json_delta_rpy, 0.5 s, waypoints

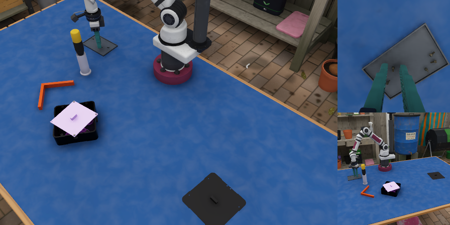R 115 -361 29, 0 -1 -100, -60 -80 1, 22. Camera 776 697 961, -47 -44 -77, -68 73 0

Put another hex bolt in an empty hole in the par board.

{"arm": {"position": {"x": 1.3, "y": -0.1, "z": -10.0}, "rotation": {"roll": 0.3, "pitch": -0.4, "yaw": 2.5}, "grip": 0.14}}
